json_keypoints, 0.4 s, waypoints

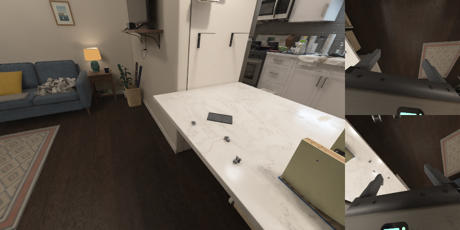R 387 32 1320, 14 12 -98, -8 99 11, 110. L 350 450 1300, 11 3 -99, -7 100 2, 110. Base. Head -3 30. Camera 131 -4 1234, 87 -4 -50, -5 -100 0
{"right": {"points": [369.9, 18.0, 1438.0, 392.3, -32.1, 1313.0, 382.0, 96.7, 1327.2]}, "left": {"points": [336.4, 446.1, 1419.5, 345.8, 514.7, 1301.9, 354.4, 385.0, 1298.8]}, "base": [0.0, 0.0, 0.000], "head": [-0.048, 0.520]}

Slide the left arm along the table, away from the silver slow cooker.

{"right": {"points": [369.9, 17.9, 1438.0, 392.4, -32.1, 1313.0, 381.9, 96.7, 1327.2]}, "left": {"points": [336.0, 445.9, 1418.9, 345.7, 514.2, 1301.2, 354.1, 384.5, 1298.3]}, "base": [112.7, 0.0, 0.000]}
